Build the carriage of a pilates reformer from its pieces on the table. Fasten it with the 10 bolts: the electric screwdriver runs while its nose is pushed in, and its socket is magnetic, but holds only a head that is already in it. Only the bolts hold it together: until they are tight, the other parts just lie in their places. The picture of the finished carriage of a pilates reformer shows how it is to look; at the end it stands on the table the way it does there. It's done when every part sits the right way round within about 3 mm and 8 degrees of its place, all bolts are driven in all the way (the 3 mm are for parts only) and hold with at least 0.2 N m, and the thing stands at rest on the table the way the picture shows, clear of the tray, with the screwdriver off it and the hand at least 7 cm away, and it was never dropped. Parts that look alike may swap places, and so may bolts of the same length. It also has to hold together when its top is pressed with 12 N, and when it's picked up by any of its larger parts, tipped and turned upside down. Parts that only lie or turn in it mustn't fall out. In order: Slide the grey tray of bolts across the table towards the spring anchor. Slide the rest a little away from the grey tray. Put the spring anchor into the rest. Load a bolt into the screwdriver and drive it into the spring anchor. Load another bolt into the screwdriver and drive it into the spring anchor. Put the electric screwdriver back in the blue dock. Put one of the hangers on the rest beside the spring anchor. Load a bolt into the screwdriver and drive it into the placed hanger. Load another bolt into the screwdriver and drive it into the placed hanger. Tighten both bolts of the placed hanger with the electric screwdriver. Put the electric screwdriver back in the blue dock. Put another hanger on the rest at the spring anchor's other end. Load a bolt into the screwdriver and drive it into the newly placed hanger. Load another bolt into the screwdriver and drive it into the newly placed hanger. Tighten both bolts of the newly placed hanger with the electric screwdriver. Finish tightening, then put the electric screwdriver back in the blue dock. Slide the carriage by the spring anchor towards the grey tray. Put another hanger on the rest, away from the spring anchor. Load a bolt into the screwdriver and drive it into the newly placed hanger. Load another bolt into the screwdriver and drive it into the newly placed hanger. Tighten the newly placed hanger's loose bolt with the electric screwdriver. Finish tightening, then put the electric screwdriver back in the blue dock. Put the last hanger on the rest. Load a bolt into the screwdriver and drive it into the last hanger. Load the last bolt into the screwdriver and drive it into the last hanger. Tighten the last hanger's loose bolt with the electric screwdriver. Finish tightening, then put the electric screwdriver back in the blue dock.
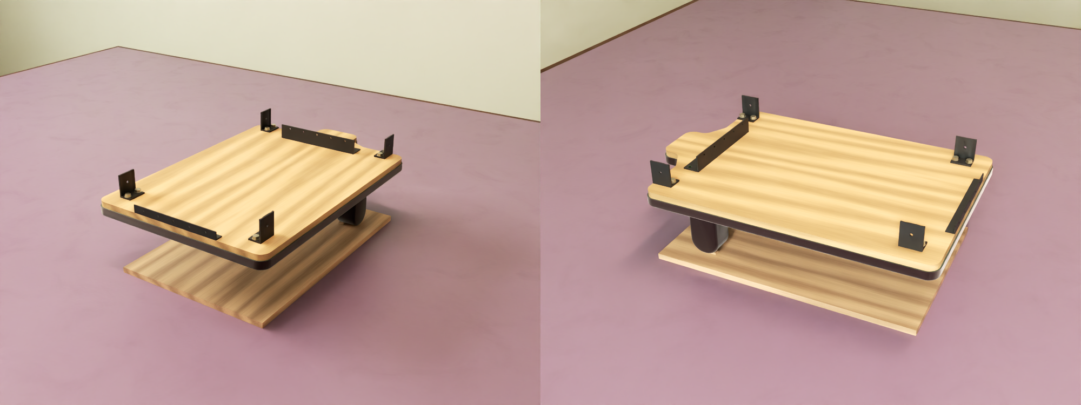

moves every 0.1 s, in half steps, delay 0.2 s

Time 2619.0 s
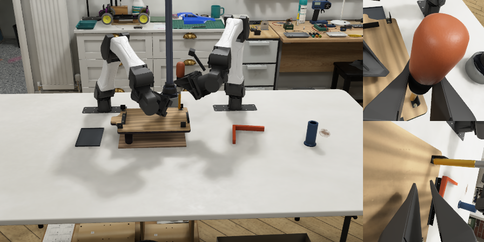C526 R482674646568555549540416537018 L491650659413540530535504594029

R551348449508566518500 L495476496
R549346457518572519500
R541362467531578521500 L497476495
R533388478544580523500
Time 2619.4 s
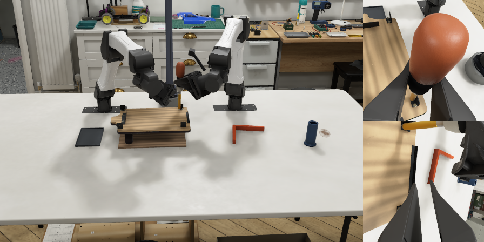C526 R489658636573559533551420530018 L491650659413540530534502594029

R523430488556578527500 L495478496
R519466493565576531500 L495476496510498513500
R516492495566572533500 L495476496
R512510497567570535500
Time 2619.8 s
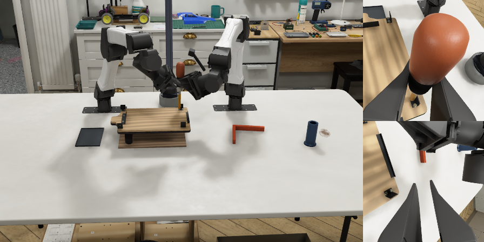C526 R494643632576562519564423498018 L491650659414540530534502594029

R508528502568566536500
R504542502569564538500
R500550504566562540500
R493558509564560541500
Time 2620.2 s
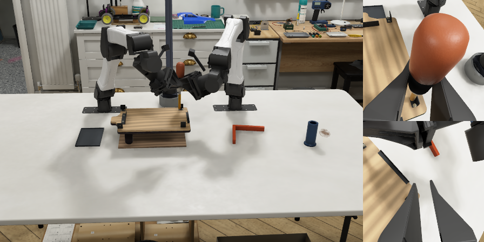C526 R495646631571568518568441455018 L491650659413540530534501594029

R488566514563558544500
R484570521562556545500
R482568525556552544500
R481562527549548543500
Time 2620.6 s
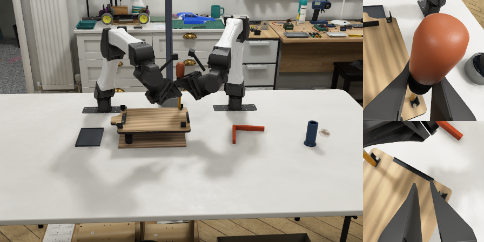C526 R495656632562574525560475424018 L491650659413540530534501594029

R484546524537540534500
R488528519524530528500
R492510510512522516500
hold
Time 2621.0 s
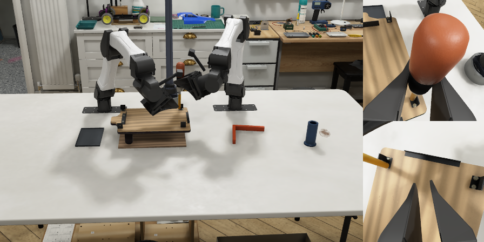C526 R492669636553577536544511411018 L491650659413540530534501594029

R498490501496508505500
hold
hold
hold
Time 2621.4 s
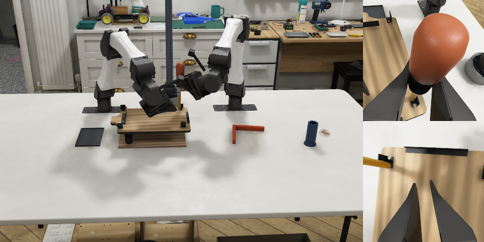C526 R491672637550578538535521409018 L491650659413540530534501594029

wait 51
L497468499504500514500
L499458505500500516500
L499454505498500515500
L499452505
hold
L500452507
hold
L499450505
L499450505499498517500
hold
hold
hold
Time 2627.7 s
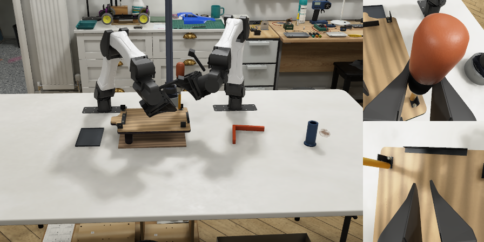C526 R491672637550578537535521409018 L491649659413540530534501594029

L499452505499500517500
hold
hold
hold
L499452505
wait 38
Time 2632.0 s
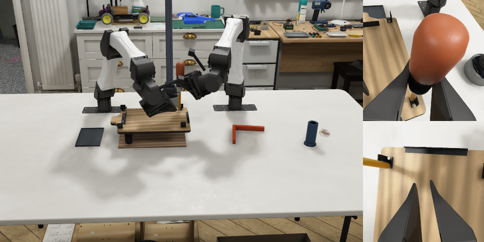C526 R491672637550578537535521409018 L491649659413540530533501594029

L498466501499500514500
L497482495504500511500
L496488493505500509500
L495490491
L495492491507500508500
L496496493506500506500
L496500493505500504500
L497508495504500500500
L499522494505500492500
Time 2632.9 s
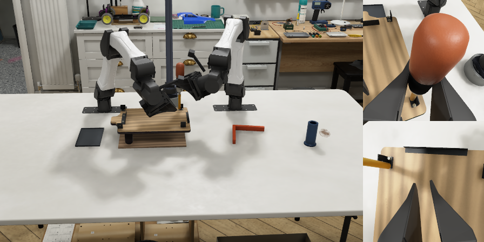C526 R491672637550578537535521409018 L491650659413540531533500594029

L500540493505500485500
L505558492506500478500
L508574493505500474500
L507558496503500477500
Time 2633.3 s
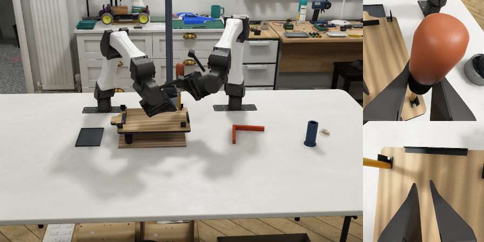C526 R491672637550578537535521409018 L491651659414540531533499594029

R500486500 L504528500500500488500
L502496503497500499500
L501472506496500509500
L501462506495500512500
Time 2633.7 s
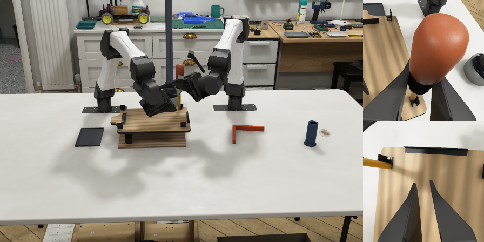C526 R491672637550578537535521409018 L491651658414540531533498594029

L502458508494500513500
L502458508
hold
hold
hold
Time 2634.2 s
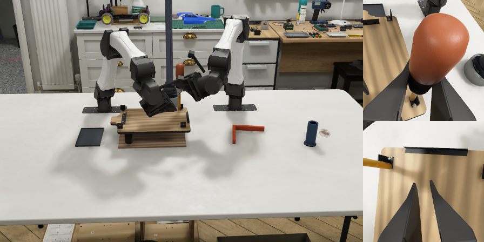C526 R491672637550578537535521409018 L491650658413539531533499594029

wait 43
L501488502498500504500
L501528495502500492500
L504552491506500483500
L506568490507500477500
L506572490506500475500
hold
L503528498500500488500
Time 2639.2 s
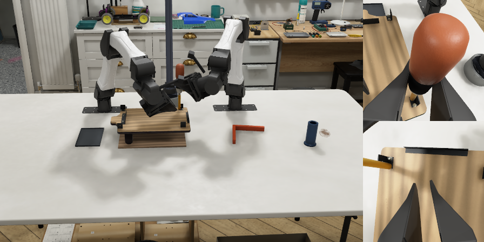C526 R491672637550578537535521409018 L491652658414540531533498594029

L500474504495500508500
L500452507492502514500
L501450509492500514500
L500454507492500514500
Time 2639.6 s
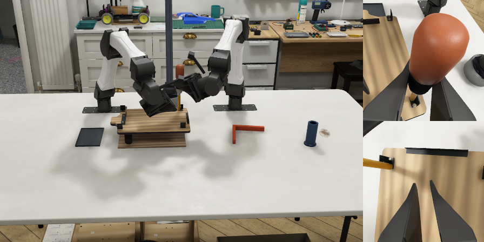C526 R491672637550578537535521409018 L491651658413539531533497594029

L501456506
hold
hold
hold
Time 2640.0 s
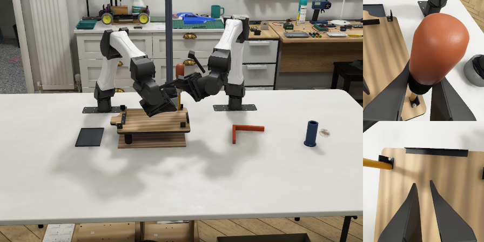C526 R491672637550578537535521409018 L491650658413539531533498594029

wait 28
R496488500491500501497 L499462505
R486492499488498500500 L498464501497500514500
R474496504484496500496 L497466499499500514500
R462506514479492501500
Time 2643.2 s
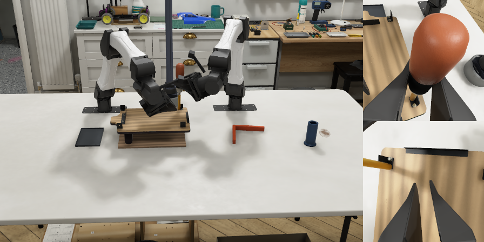C526 R491671637550578537535521409015 L491650658413539531533499594029

R456512524477488500497
R455520522475486501500
R460530515479486503500
R471548506490488506500
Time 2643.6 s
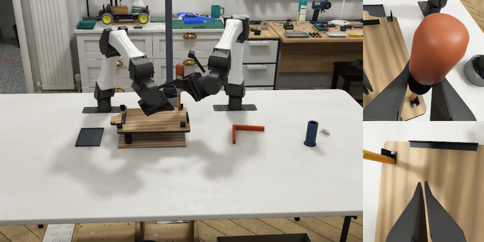C526 R488673640548579537536520409005 L491650658413539531533499594029

R481558500497492507500
R489554497500494507500
R492550495502494508500
R493546497
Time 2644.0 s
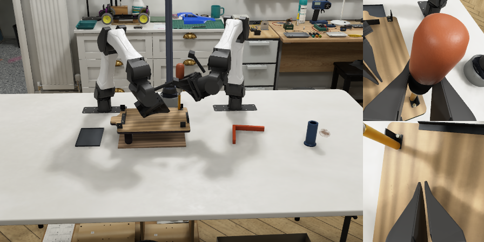C526 R484678643545581536541518410005 L491650658413539531533498594029

R491542496502496508500 L498462501498500515500
R490544494501496509500 L499452505494500517500
R487550494500496512500 L502440511491500520500
R484552493499496514500 L503428517484500521500
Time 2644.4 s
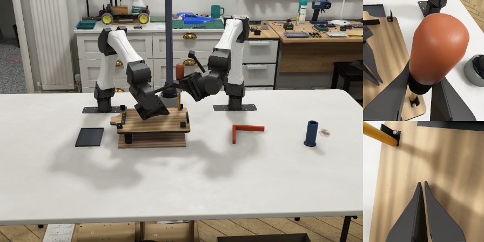C526 R484680643544581538541519411005 L491650658413539531533499594029

R483552494 L507416524480500521500
L508408530474500523500
R485540495497496511500 L509410532474502523500
R492516498496498505500 L508420530477502520500
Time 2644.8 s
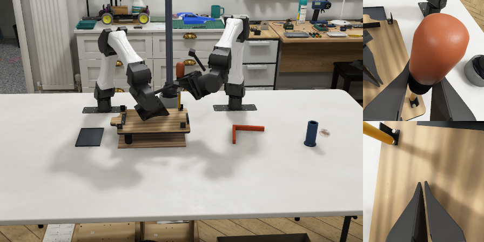C526 R483681643543582538541519411005 L491647659412539529533504594029

R496494498492498498500 L505432525482502517500
R496478498488498495500
R496470498485498495500 L502452515490502515500
hold
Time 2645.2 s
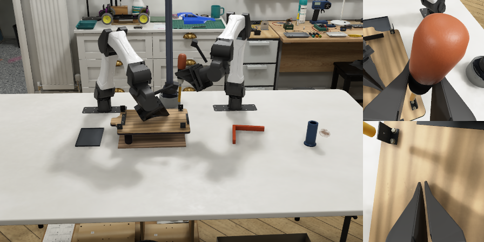C526 R483681643543582538541519411005 L492641662411538526533513594029

L502458511
hold
hold
hold
